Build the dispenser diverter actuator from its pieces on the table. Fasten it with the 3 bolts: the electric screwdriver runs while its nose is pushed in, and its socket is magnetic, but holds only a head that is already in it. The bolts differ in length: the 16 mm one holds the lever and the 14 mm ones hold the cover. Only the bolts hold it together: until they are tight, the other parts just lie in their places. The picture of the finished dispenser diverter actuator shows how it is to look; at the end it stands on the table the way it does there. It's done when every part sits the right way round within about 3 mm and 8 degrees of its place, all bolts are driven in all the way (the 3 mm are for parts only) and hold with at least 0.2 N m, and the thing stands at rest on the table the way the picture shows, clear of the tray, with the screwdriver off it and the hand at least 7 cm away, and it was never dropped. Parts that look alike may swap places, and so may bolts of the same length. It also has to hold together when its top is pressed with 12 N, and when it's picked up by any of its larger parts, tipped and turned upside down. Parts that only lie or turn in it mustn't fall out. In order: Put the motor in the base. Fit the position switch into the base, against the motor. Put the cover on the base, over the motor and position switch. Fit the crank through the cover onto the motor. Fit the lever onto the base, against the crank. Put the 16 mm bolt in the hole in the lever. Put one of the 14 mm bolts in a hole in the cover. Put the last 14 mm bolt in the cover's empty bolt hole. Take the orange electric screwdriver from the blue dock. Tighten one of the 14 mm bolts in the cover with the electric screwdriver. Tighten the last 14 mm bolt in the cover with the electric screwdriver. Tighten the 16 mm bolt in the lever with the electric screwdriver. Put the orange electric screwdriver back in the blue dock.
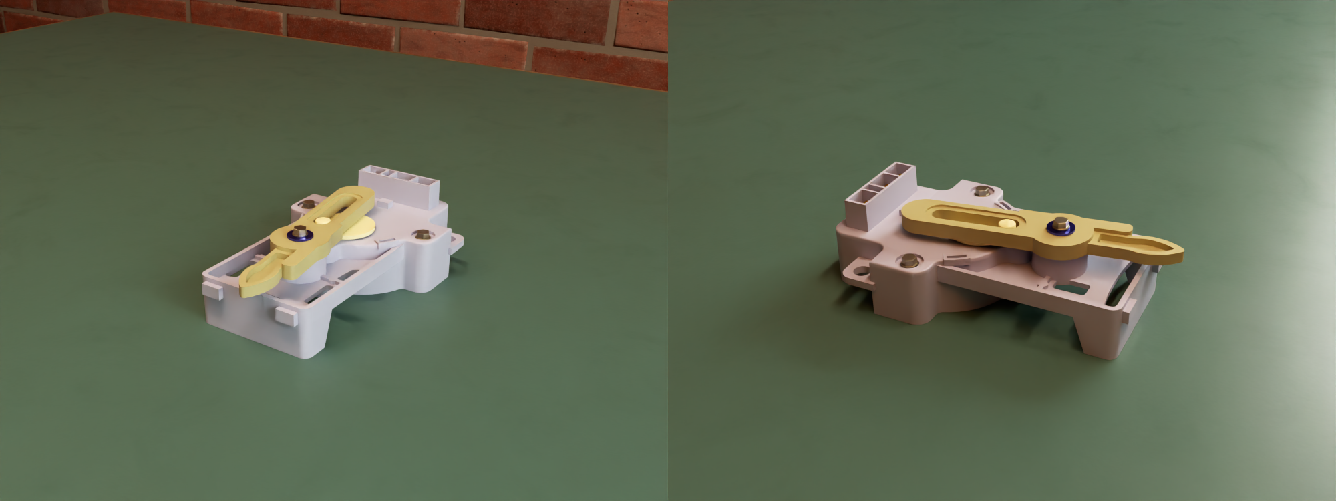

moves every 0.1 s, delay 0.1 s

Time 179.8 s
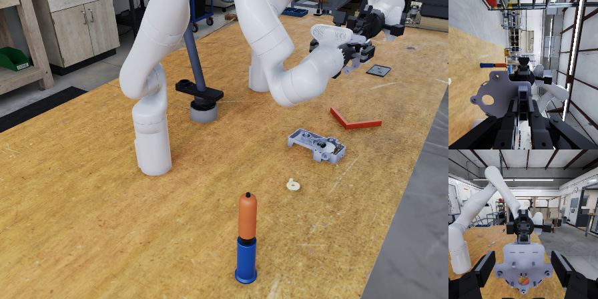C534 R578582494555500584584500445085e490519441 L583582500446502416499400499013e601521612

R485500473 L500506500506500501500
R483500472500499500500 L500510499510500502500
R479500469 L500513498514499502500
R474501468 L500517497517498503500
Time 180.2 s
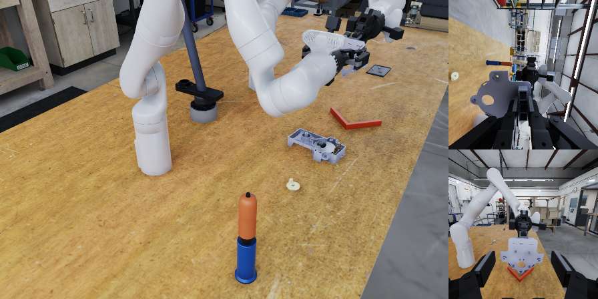C534 R571582483555500584584500445085e486519437 L583586500446510416501401488013e599520612

R470501466 L500519498518497503500
R469501467 L499521498518497503500
R468500466 L500521499518497502500
R467498465 L500520499519496502500
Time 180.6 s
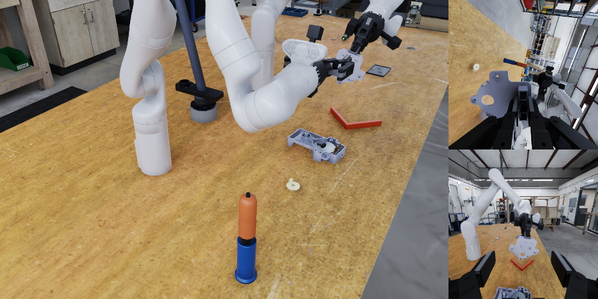C534 R558583469555500584584500445085e479519432 L583594499448529419506407463013e592515609

R467498463 L502519499519495502500
R468498464 L501519499518495502500
R470499466 L501519499518494502500
R473500470e481507483 L500518498518493501500
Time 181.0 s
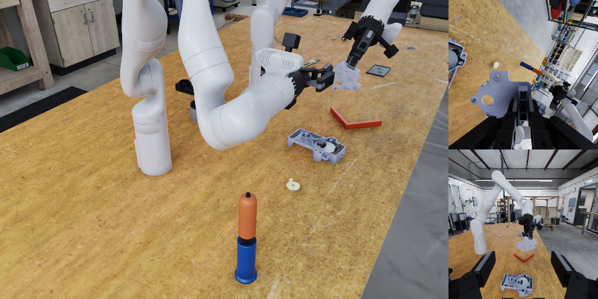C534 R544582454555500583583500445085e471520427 L583603499452548426512421441013e586512605

R479501476e479508482 L500518498518493501500
R486501483e482507485 L499520499517493501500
R492500490 L501520499517492501500
L499520498517491500500e480498478
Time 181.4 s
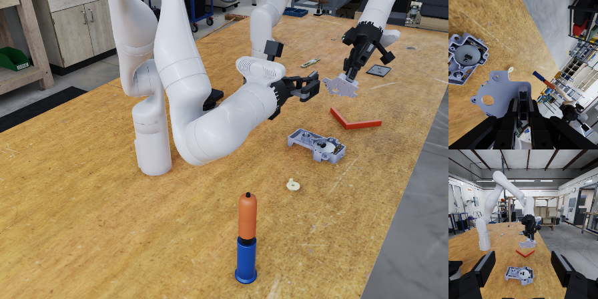C534 R536582445555500584584500445085e463523421 L583611498458564436521438424013e579511599

L500519498517491500500e476498474
L500519499517491499500e475499474
L501520499516490499500e477501474
L501519498515490499500
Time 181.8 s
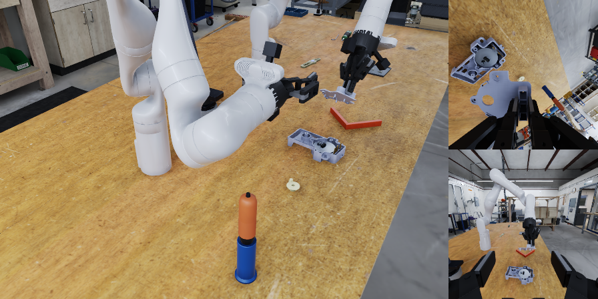C534 R535582444554500584584500446085e463523420 L583619498466579448532458415013e571510590

L501520498515490498500
L501518498515490498500
L500518499515489498500
L500519499515488497500
